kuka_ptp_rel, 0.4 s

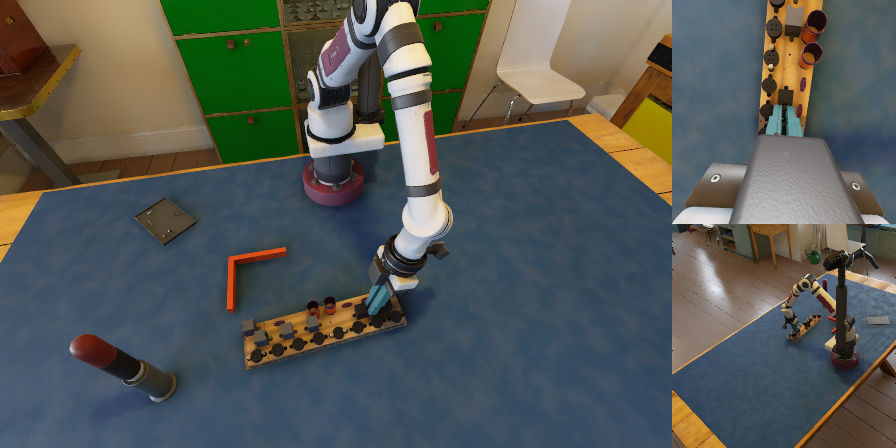R joints -11 41 107 -41 42 109, 400 6 42, 5 -29 -96, -99 -11 -2, 6. Camera 654 -95 614, -63 9 -77, 18 98 -3

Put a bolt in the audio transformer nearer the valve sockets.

PTP_REL {A1 0.00, A2 0.31, A3 0.00, A4 -0.12, A5 -0.31, A6 0.34}
GRIP(0.0)
